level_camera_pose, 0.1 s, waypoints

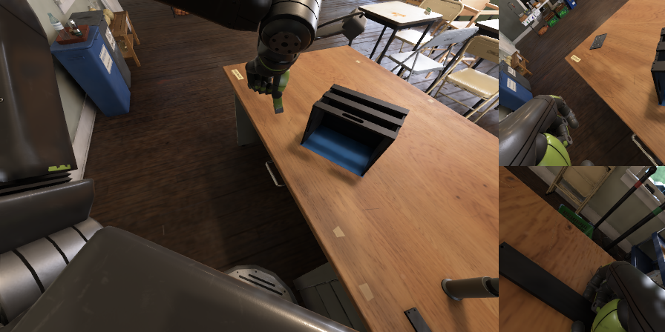R 778 594 -82, -2 100 0, 34 0 -94, 18, tips 17 23 106, 17 67 107, 6 44 74, -10 40 65, -21 39 59. L 54 264 382, 5 100 2, 18 1 -98, 29, tips 16 -17 107, 16 -77 107, 6 -44 74, -10 -41 66, -21 -39 60. Base. Camera 590, 0 80 59, 100 0 0
R695649230498600500534500406018t500500500i500500500m500500500r500500500l500500500 L514566346505600502518501402029t500500500i500500500m500500500r500500500l500500500 B500500500

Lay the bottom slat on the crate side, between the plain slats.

R695649230498600500535501406001t500505498i501495498m500500497r500500497l500500497 L514566346504600502518501402029i501500500l500500498
